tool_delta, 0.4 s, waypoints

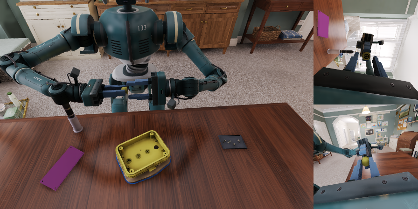R -122 361 459, 100 0 8, 8 -14 -99, 21. L -91 363 462, -100 1 -8, -2 -98 20, 42. Base. Camera 1462, 0 68 73, 100 0 0

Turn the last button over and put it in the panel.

R500500500500500475494 L502501505500500475500
